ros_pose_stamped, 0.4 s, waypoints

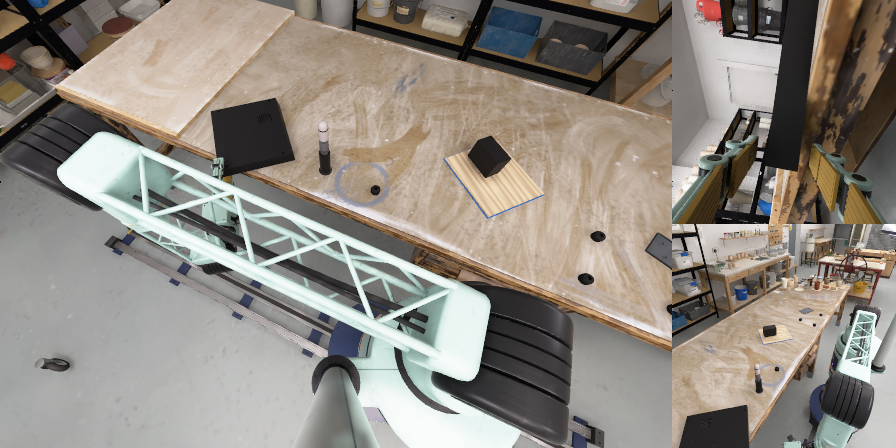R 622 617 17, 99 14 1, 1 0 -100, 74. Base. Head 0 65. Camera 41 210 803, 42 0 -91, -1 -100 0
pose: {position: {x: 0.6216, y: 0.6171, z: 0.0169}, orientation: {x: -0.532, y: 0.462, z: -0.467, w: 0.535}}
gripper: {position: 0.0737}
base: {forward: 0.0000, left: 0.0000, turn_left: 0.000}
head: {pan: -0.006, tilt: 1.135}

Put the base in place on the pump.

pose: {position: {x: 0.6217, y: 0.6173, z: 0.0169}, orientation: {x: -0.532, y: 0.461, z: -0.466, w: 0.536}}
gripper: {position: 0.0305}
